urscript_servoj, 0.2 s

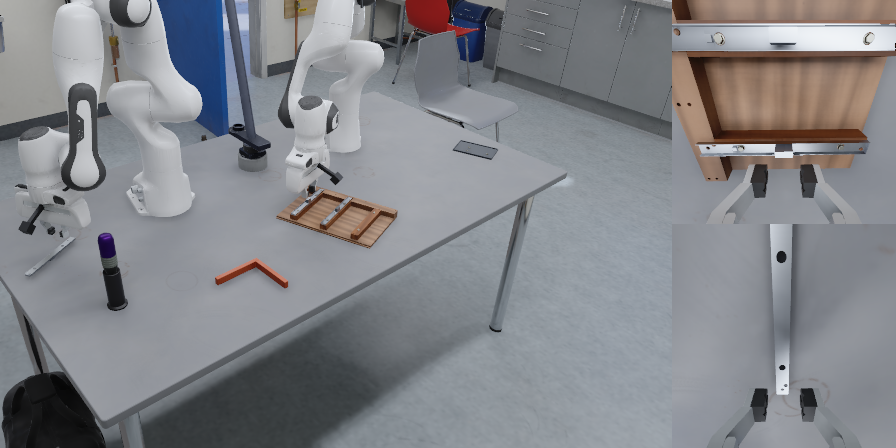R joints -41 9 -34 164 31 10 -47, 97 -697 61, 0 0 -100, -86 -52 0, 28. L joints 47 20 6 140 -8 19 81, 340 -34 65, 1 -1 -100, 35 -94 1, 28. Camera 1582 -1088 986, -61 58 -54, 67 74 4
servoj([-0.7226, 0.1567, -0.5851, 2.8659, 0.5490, 0.1718, -0.8207]) # right
rq_move(167) # right
servoj([0.8212, 0.3456, 0.1133, 2.4495, -0.1370, 0.3388, 1.4130]) # left
rq_move(166) # left

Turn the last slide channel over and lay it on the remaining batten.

servoj([-0.7304, 0.1557, -0.5776, 2.8652, 0.5587, 0.1730, -0.8308]) # right
servoj([0.8120, 0.3097, 0.1252, 2.4541, -0.1236, 0.3731, 1.4024]) # left
